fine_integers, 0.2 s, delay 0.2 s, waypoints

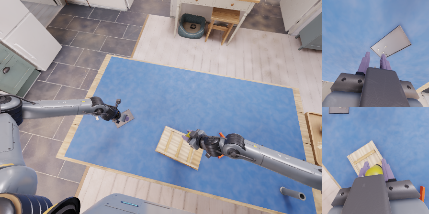R 350 -117 202, 27 43 -86, 84 -54 0, 37. L 394 309 110, 17 -12 -98, 15 98 -9, 32. Base. Camera 215 12 932, 35 8 -93, 21 -98 0
35002,-11684,20199,-24625,-13480,-6656,3650,39381,30871,10951,2087,29496,-1564,3227,0,0,0

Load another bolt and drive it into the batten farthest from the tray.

35026,-11729,20297,-24669,-13494,-6661,19,40389,34382,6061,7736,30168,-162,3527,32,72,0
